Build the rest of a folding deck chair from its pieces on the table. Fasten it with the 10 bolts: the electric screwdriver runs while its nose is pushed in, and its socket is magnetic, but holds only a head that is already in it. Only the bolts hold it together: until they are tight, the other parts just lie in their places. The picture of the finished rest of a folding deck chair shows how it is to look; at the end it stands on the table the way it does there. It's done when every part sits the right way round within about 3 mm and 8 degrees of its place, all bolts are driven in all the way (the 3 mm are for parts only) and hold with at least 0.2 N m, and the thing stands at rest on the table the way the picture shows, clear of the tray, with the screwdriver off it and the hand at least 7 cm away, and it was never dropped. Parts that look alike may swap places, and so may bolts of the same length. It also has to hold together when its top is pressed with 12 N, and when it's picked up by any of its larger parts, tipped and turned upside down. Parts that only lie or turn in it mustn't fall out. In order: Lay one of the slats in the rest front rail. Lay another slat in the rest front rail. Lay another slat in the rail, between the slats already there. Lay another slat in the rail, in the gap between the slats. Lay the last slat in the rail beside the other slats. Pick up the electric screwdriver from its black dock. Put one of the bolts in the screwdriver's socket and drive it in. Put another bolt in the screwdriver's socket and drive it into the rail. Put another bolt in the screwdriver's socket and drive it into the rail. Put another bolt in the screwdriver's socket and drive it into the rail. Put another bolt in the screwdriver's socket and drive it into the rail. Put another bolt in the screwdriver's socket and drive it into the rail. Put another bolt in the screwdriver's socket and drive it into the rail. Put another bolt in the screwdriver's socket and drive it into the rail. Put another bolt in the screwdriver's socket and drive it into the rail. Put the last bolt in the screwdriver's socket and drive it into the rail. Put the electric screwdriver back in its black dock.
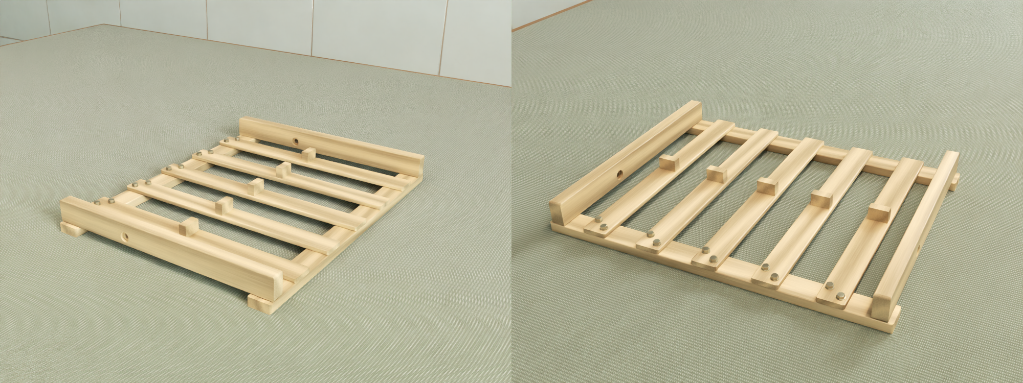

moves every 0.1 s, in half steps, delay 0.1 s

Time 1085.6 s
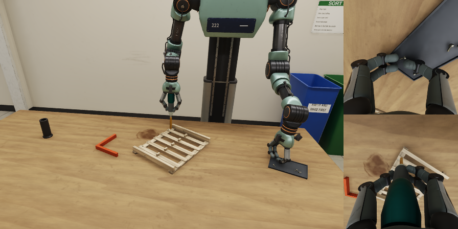C525 R500615513498600499600502492021t500480645i512519646m488517646e503560593 L619650451487599502519505402009t500513629i512488630m488488630e633566524

R500514502t500512496i500488496m500493498
R500518502t500510497i500490497m500495499
R500520502t500508497i500492497m500496499
Rt500507498i500493497m500497499
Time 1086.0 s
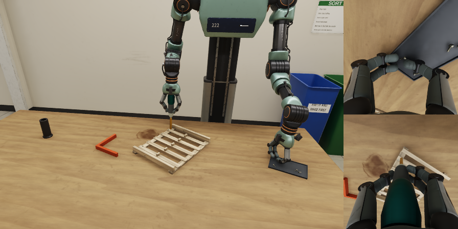C525 R500617513498600499600502492022t500480646i512520647m488518646e503560593 L619650452487599502519505402009t500513629i512488630m488488630e633565524

Ri500495499
Rt500506498i500496499
hold
Rt500505499m500498500
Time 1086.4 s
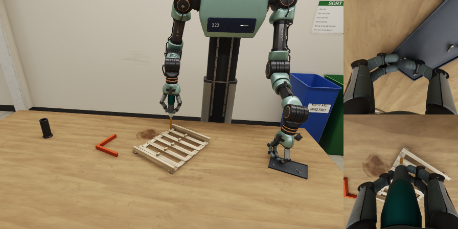C525 R500617513498600499600502492023t500480645i512520646m488518646e504560593 L619650452487599502519505402009t500513629i512488630m488488630e633565524

hold
Rt500512496i500491498m500493498 Li500499501
R499510504t500520492i500485495m500486495
Rt500525489i500481493m500483493
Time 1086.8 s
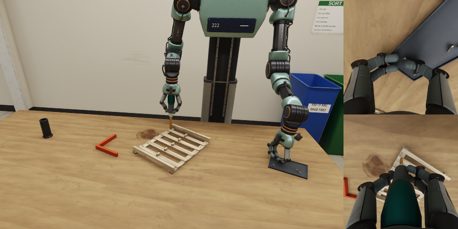C525 R500617513498600499600502492022t500480645i512520646m488518646e504561593 L619650452487599502519505402009t500514629i512488630m488488630e633565524

Rt500524489
R501508504
hold
hold
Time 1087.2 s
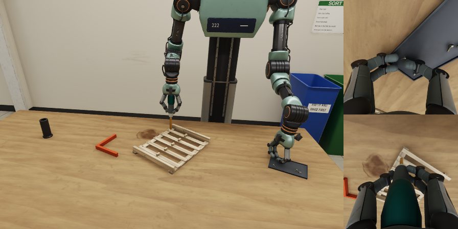C525 R500617513498600499600502492021t500481645i512520646m488517646e504560593 L619650452487599502519505402009t500514629i512488631m488488630e633566524

hold
hold
R500506502 L498502502
hold
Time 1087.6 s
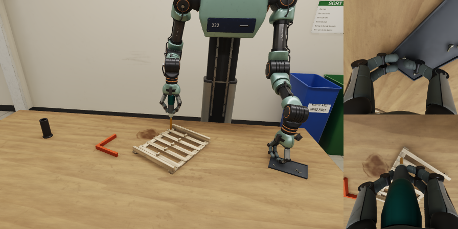C525 R500618513498600499600502492021t500481645i512520646m488517646e504560593 L619650452487599502519505402009t500514629i512488631m488488630e633566524

hold
R501508504 L500502500
Lt500499500i500500501
L500502502t500495500i500504500m500505500
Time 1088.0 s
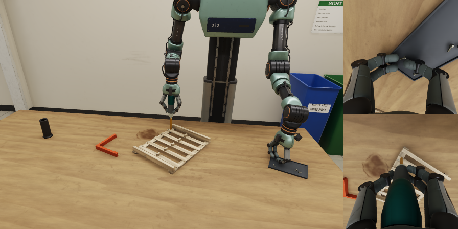C525 R500618513498600499600502492021t500481645i512520646m488517646e504561593 L619650451487599502519505402009t500514629i512488630m488488630e633565524

L500502502
Lt500496500i500504500
Lt500496500i500504501m500505500
Lt500496500i500504501
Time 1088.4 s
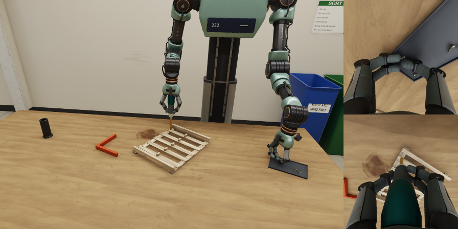C525 R500618513498600499600502492021t500481645i512520646m488517646e504560593 L619650452487599502519505402000t500509629i512492629m488492630e633565523

L500502502t500500499i500500501m500501500
R500508502 Lt500498498i500502499m500502499
Lt500497498m500503498
L500502500i500502499
